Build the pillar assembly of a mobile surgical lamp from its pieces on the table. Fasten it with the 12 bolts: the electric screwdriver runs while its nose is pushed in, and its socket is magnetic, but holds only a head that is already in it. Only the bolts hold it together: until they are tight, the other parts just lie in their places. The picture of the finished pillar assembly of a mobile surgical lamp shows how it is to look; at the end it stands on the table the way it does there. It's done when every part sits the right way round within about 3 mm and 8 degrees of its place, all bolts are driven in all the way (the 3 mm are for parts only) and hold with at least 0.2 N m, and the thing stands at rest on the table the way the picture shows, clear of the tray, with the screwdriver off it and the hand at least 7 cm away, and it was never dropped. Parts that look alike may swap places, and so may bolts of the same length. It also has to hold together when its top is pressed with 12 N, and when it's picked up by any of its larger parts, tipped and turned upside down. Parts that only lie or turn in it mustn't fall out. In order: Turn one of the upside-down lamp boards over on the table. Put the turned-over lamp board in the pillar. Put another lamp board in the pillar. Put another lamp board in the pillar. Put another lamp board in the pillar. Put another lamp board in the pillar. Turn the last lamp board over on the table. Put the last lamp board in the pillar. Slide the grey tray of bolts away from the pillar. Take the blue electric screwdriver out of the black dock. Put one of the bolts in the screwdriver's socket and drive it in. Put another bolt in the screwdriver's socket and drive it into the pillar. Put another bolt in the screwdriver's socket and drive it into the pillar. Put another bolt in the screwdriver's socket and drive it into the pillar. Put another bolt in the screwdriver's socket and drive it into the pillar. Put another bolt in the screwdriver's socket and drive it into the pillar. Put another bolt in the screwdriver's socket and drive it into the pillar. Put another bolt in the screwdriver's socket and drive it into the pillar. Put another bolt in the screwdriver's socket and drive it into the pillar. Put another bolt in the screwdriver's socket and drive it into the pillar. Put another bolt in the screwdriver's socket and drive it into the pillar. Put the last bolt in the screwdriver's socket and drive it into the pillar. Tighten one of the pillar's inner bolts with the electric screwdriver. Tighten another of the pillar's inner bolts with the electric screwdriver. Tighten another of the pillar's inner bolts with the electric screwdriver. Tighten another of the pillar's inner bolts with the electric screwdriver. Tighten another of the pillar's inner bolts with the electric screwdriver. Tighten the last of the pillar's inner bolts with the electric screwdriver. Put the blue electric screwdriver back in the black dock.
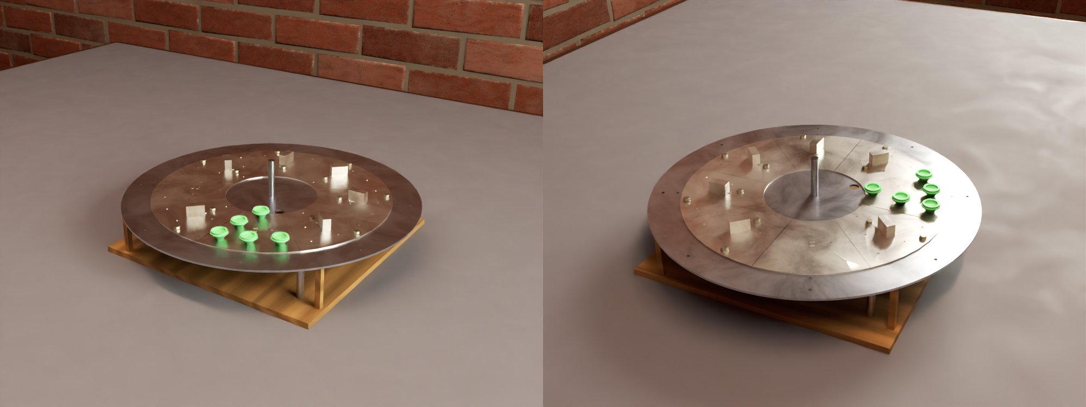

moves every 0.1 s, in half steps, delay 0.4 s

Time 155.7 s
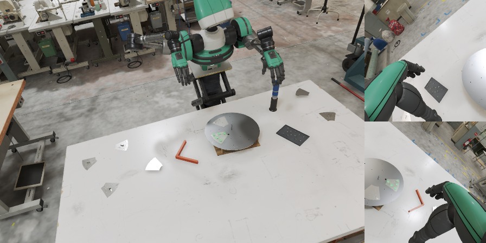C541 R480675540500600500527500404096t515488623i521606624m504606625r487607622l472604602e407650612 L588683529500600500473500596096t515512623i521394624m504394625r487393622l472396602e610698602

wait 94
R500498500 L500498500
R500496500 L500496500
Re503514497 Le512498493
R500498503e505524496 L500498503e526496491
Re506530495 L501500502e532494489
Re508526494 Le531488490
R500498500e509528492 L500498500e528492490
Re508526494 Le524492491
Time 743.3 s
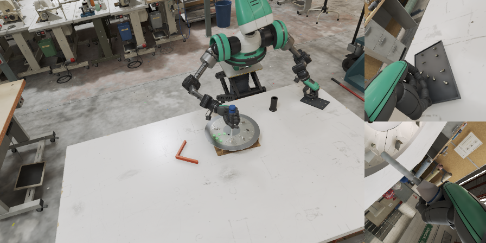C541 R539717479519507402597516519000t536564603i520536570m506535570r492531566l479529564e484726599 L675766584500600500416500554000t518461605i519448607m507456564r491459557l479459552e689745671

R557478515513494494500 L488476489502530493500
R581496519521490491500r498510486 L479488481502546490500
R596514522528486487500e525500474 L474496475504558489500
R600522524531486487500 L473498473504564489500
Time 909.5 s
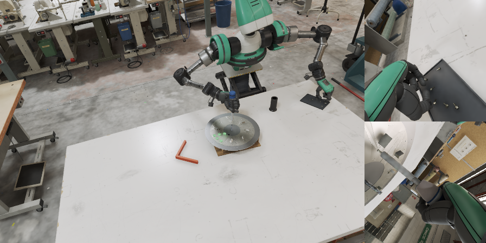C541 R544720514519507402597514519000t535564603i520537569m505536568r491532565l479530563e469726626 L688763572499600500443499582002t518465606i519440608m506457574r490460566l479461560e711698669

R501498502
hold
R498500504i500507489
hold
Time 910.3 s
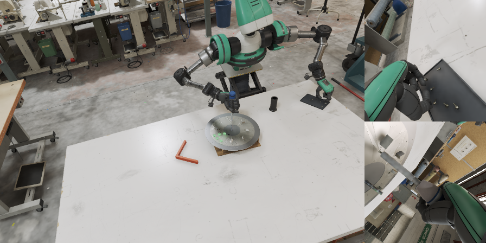C541 R544720514519507402597514519000t535564603i520537569m506536569r491532565l479530563e469726625 L688763572499600500443499582002t518465606i519440608m506457574r490460566l479461560e711698669

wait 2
Ri501507489
Rr500509487l499509485
R501498502
R503500503
hold
R498502501
Rl500509485
R500502500
Rr499509488
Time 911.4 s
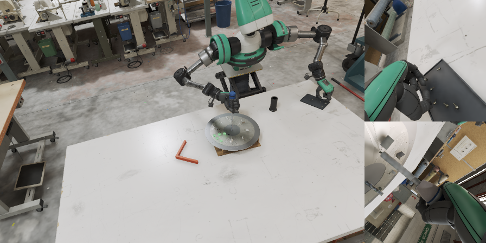C541 R544721514519507402597514519000t535564603i520537569m506536569r491532565l479530563e469726626 L688763572499600500443499582002t518465606i519440608m506457574r490460566l479461560e711698669

hold
L500500500
hold
hold
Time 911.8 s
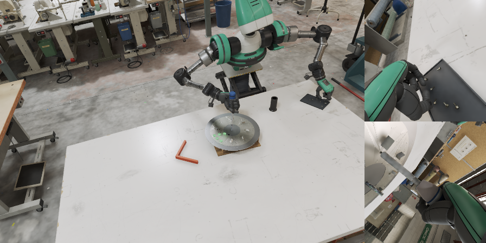C541 R544721514519508402597514519000t535564603i520537569m505536569r491532565l479530563e469726626 L688763572499600500443499582002t518465606i519440608m506457574r490460566l479461560e711698669

hold
Ri502507488
R500498500
R500496500
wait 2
R500498500i501507489
R500500500
R500502500
Rr498509488
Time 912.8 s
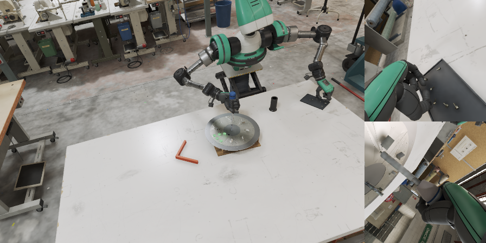C541 R544721514519508402597514520000t535564603i520537569m506536569r491532565l479530563e469726625 L688763572499600500443499582002t518465606i519440608m506457574r490460566l479461560e711698669

hold
R500502500
Rl499509485
R500502500i501507489r499509488
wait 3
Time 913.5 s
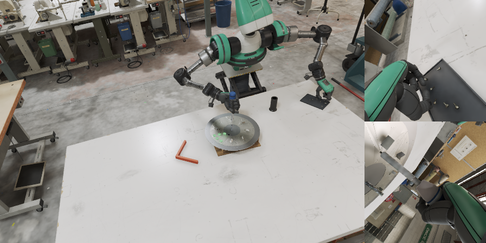C541 R544721513519508402597514520000t535564603i520537569m505536569r491531565l479530563e469726625 L688763572499600500443499582002t518465606i519440608m506457574r490460566l479461560e711698669

R500500500l500509485
R500498500
R498496501
R497496503i500507489
R498496504r500509488
hold
R498498501
hold
R500500500
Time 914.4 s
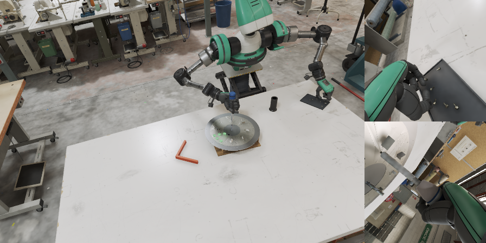C541 R544721514519508402597514519000t535564603i520537569m505536569r491532565l479530563e469726626 L688763572499600500443499582002t518465606i519440608m506457574r490460566l479461560e711698669

R501502502r499509488
hold
Ri501507488
hold
R500502500
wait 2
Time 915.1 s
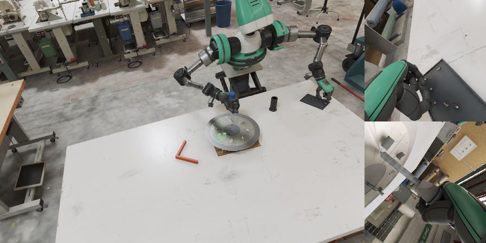C541 R544721514519508402597514519000t535564603i520537569m505536569r491532565l479530563e469727626 L688763572499600500443499582002t518465606i519440608m506457574r490460566l479461560e711698669

hold
Rm500507489
R500498503
R500496503i502507489
R500496503
R500496503
R500496503
hold
Ri501507489
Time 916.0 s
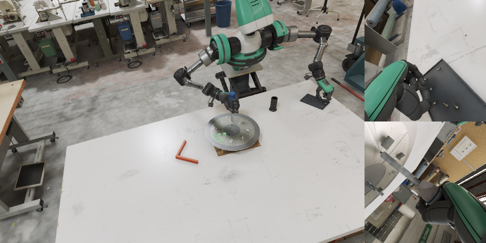C541 R544721514519508402597514520000t535564603i520537569m506536568r491532565l479530563e469726626 L688763572499600500443499582002t518465606i519440608m506457574r490460566l479461560e711698669

R500500500
R500502500m500508490
R500502500
hold
Rr498509488
hold
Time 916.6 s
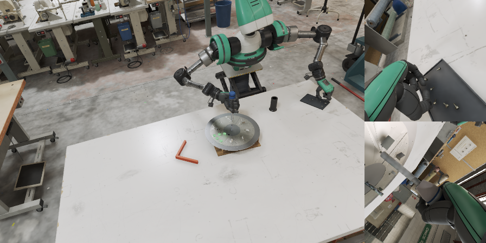C541 R544721514519507402597514519000t535564603i520537569m506536568r491532565l479530563e469727626 L688763572499600500443499582002t518465606i519440608m506457574r490460566l479461560e711698669

Ri500507489
Rr499509488
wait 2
R498498501
R498496501
R503496500
R504496499i501507488
R502496499
hold
R500498500
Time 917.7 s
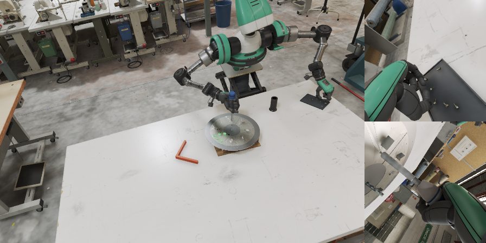C541 R544721514519508402597514520000t535564603i520537569m506536569r491532565l479530563e469726626 L688763572499600500443499582002t518465606i519440608m506457574r490460566l479461560e711698669

R500500500r500509488
hold
R498502501
hold
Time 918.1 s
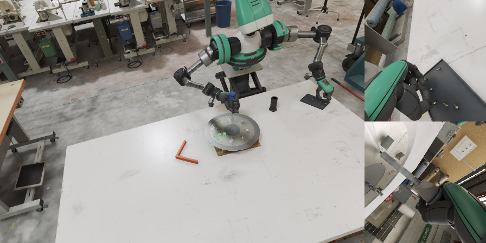C541 R544721514519508402597514519000t535564603i520537569m506536569r491531565l479530563e469726626 L688763572499600500443499582002t518465606i519440608m506457574r490460566l479461560e711698669

Ri502507489r499509488
hold
hold
R501502502
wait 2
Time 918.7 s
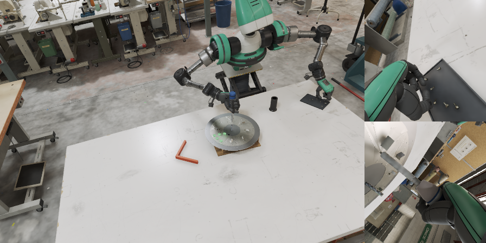C541 R544721514518508402597514519000t535564603i520537569m506536569r491532565l479530563e469726626 L688763572499600500443499582002t518465606i519440608m506457574r490460566l479461560e711698669

R500500500i501507489
R500496500
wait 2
R501498502
R502500499m499508490
R502502499
Ri500507489
R500504500
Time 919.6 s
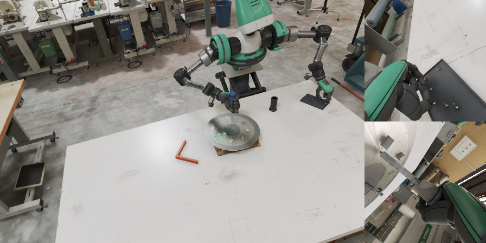C541 R544721514519508402597514520000t535564603i520537569m506536569r491532565l479530563e469726625 L688763572499600500443499582002t518465606i519440608m506457574r490460566l479461560e711698669

hold
Rr499509488
Rm500508490
hold
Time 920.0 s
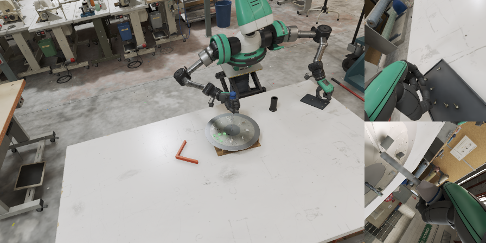C541 R545721514519508402597514520000t535564603i520537569m505536569r491532565l479530563e469726625 L688763572499600500443499582002t518465606i519440608m506457574r490460566l479461560e711698669

hold
Ri501507488
R500500500
R500496500
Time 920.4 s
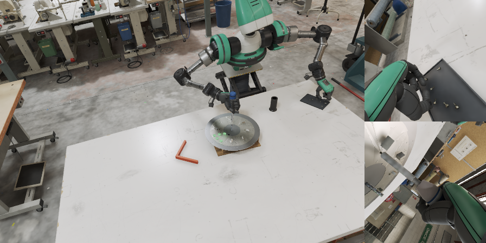C541 R545721513519508402597514520000t535564603i520537569m505536569r491532565l479530563e469726625 L688763572499600500443499582002t518465606i519440608m506457574r490460566l479461560e711698669

R500496500m501508490
R497496500
R496496501
Ri501507489
hold
R500498500
